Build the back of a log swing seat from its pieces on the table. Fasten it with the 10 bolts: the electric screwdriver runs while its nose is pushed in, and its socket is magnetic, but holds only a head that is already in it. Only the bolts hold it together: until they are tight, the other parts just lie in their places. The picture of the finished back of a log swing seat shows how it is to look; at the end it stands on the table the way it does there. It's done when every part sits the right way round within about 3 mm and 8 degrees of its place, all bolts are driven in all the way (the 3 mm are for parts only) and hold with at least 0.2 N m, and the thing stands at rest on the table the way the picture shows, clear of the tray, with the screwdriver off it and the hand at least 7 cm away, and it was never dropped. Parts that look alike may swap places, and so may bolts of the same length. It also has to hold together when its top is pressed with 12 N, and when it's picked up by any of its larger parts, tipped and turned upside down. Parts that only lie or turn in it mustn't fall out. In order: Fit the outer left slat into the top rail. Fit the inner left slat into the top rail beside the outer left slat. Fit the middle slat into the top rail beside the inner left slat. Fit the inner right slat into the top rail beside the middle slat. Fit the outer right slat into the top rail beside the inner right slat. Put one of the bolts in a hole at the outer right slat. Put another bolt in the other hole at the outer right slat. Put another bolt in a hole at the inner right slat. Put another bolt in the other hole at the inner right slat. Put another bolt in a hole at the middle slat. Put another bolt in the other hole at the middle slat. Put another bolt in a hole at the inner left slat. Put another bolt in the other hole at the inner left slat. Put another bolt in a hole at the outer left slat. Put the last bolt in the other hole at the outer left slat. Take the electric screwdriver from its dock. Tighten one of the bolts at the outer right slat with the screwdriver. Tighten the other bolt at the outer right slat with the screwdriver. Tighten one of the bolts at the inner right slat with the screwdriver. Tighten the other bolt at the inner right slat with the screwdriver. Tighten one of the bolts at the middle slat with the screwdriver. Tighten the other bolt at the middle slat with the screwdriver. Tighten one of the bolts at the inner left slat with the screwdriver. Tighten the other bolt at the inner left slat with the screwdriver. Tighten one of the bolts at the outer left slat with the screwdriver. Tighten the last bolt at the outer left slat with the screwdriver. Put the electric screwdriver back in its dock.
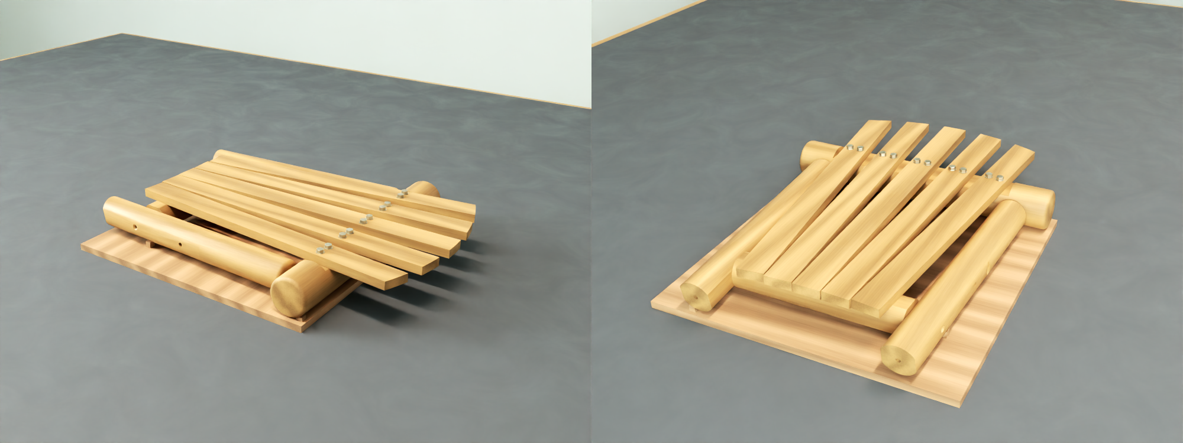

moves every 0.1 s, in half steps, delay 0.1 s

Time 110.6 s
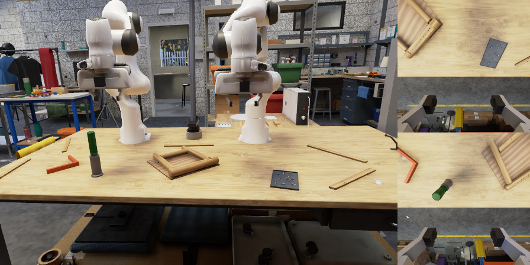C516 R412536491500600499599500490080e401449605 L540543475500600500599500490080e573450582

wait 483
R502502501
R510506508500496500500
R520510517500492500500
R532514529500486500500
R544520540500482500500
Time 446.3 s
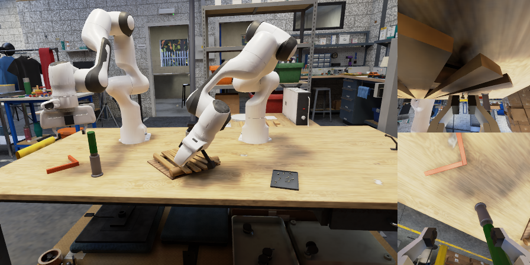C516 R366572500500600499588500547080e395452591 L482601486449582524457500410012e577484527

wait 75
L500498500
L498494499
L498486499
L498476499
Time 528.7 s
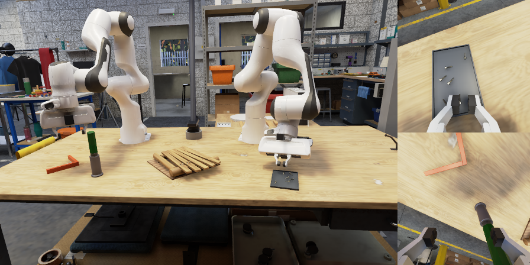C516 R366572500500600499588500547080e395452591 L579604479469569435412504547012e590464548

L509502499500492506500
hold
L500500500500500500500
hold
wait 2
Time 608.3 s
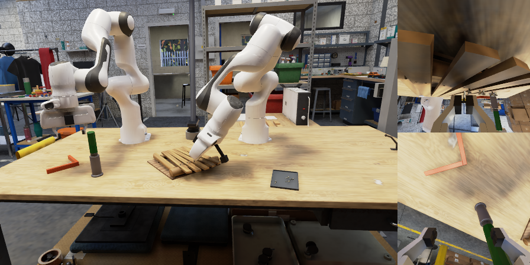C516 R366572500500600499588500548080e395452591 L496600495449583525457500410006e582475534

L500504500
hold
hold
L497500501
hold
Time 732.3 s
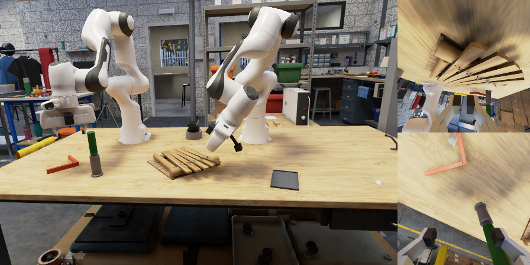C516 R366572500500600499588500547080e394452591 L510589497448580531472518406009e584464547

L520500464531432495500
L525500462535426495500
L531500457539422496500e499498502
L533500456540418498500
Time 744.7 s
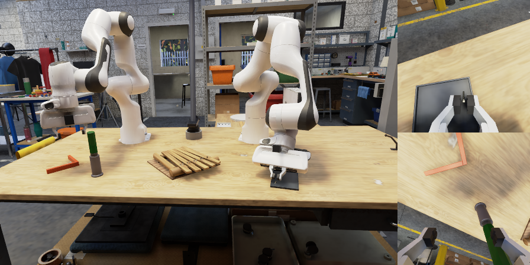C516 R366572500500600499588500548080e394452591 L568609460464568436413500549009e588474536

hold
hold
L499504497500500500491
hold
hold
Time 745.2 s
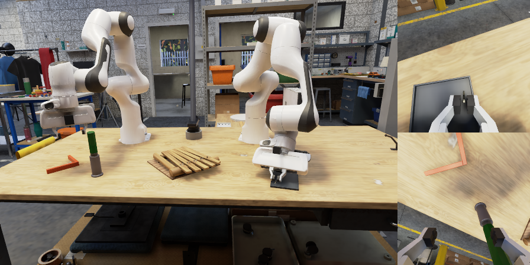C516 R366572500500600499588500547080e394452591 L568610460464568436413499549009e588474535

hold
L500504500
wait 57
L499502502
L499498502
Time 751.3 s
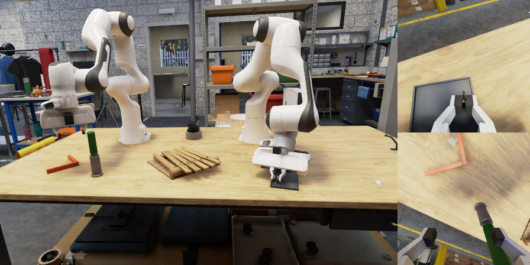C516 R366572500500600499588500547080e394452591 L567610460464568436413500549005e588475535

L500492500501500498500
L498482499499504496500
L495476503499510491500
L490474505496518486500
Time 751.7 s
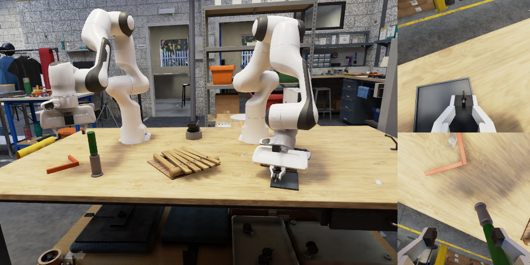C516 R366572500500600499588500547080e394452591 L567608460464569437414502551005e587473536

L487474508494526479500
L482478515494534473500
L477482518493540468500
L475486517492546466500
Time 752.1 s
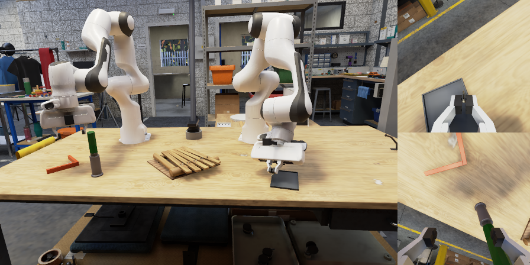C516 R366572500500600499588500547080e394452591 L564603463463572442429518568005e583469540

L475490517490550465500
L475492519490550467500
L475492519489550469500
L473492519491552470500
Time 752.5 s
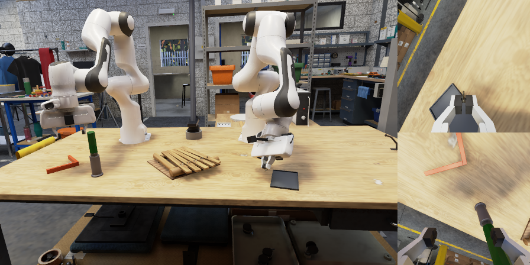C516 R366572500500600499588500548080e394452591 L559601467461577450465538586005e578466543

L472494520490552472500e489494509
L472494520490552474500
L477496520490552474500
L473494519489554475500
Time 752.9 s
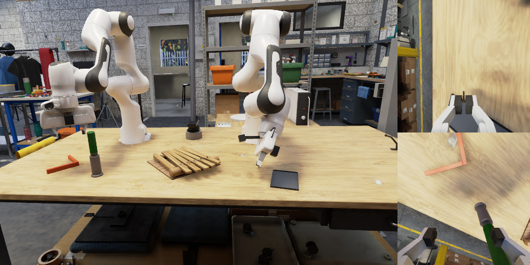C516 R366572500500600499588500547080e394452591 L553599471460582460510548587005e575465545

L472494520488556477500
L472496520488556479500
L472496520489556482500
L474496521489556482500
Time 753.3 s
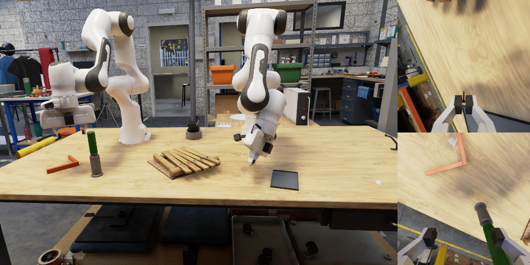C516 R366572500500600499588500547080e394452591 L547598476459586469553550569005e572463548

L475494519487556483500
L474496521488556486500
L474496521489558488500
L472496520489558490500
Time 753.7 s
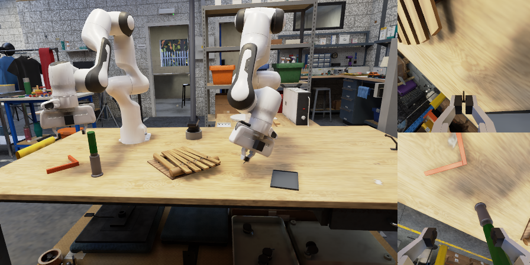C516 R366572500500600499588500547080e394452591 L542597480459589479582546534005e570461551

L472496520486558491500
L473494519488558492500
L475494519487558494500
L475496519487560496500
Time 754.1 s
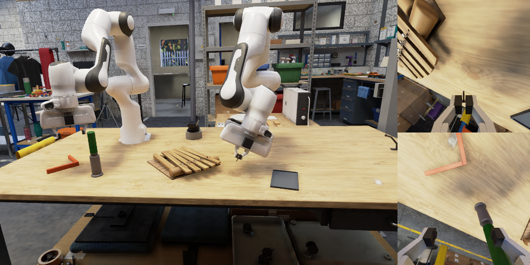C516 R366572500500600499588500547080e394452591 L536596484458590490591541490005e569460553

L472498520488560498500
L472496520488558498500
L475496519487558500500
L475498519487560502500
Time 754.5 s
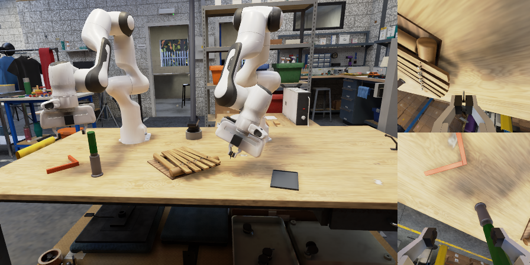C516 R366572500500600499588500547080e394452591 L530596489457590500577536447005e568459555

L475498519488560505500
L472496520487558506500
L472496520487558506500
L475496519487558508500
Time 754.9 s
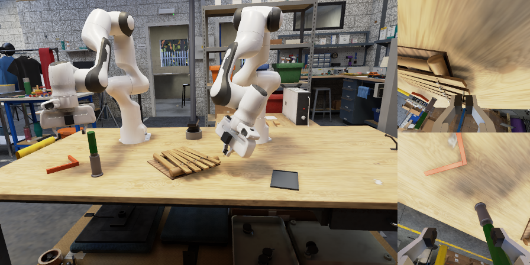C516 R366572500500600499588500547080e394452591 L524595493456589511543531415005e568459555

L475498519486558510500
L474498521487556513500
L474496521487556513500
L474494521487556515500
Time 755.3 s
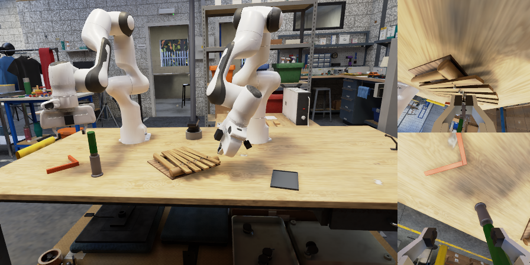C516 R366572500500600499588500547080e394452591 L519595497456588521500523403005e568459555

L472494520488556517500
L475496519487554519500
L478496516487552519500
L481498515491544516500
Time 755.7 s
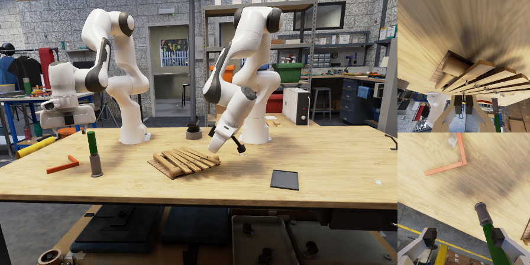C516 R366572500500600499588500547080e394452591 L513593502456585531457510410005e568460554

L483498513494534513500
L489498509495522509500
L492498504496514505500
hold
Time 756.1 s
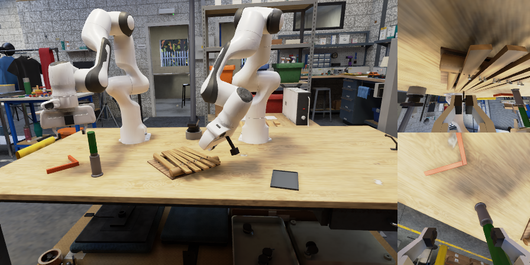C516 R366572500500600499588500547080e394452591 L510593504457583536437501423005e569461552

L500500500499502502500
hold
hold
hold
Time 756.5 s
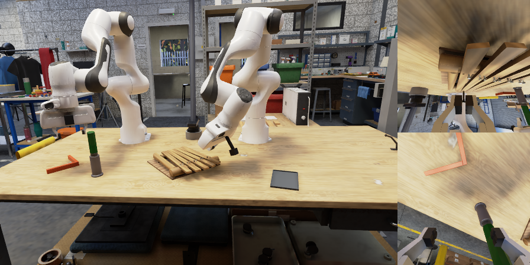C516 R366572500500600499588500547080e394452591 L510593504457582537435500424005e569461552

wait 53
L500502500
L499510502
L499518502
L500524500
L501528498
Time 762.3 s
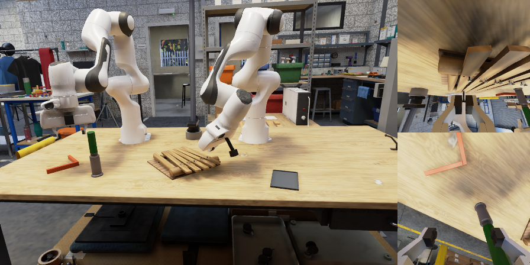C516 R366572500500600499588500547080e394452591 L510595504457582537435500424005e569462550

L501524498
L500518500
L500510500
L500508500
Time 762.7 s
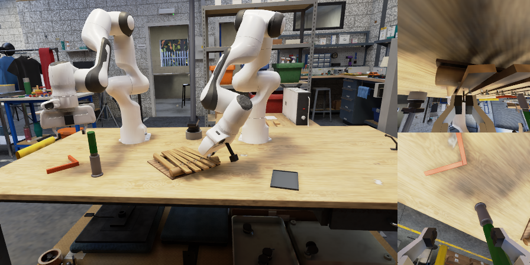C516 R366572500500600499588500548080e394452591 L510600504457582537435500424005e569465546

L501504498
hold
L500502500
hold
